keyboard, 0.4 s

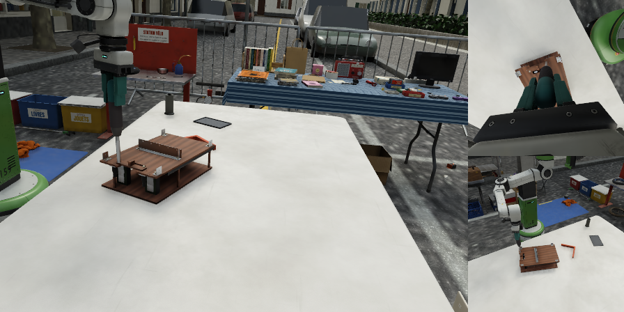R -290 244 974, -1 100 -2, -81 0 59, 32. Base. Camera 1266, 2 36 93, 100 -7 0

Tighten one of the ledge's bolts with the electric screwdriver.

> x32
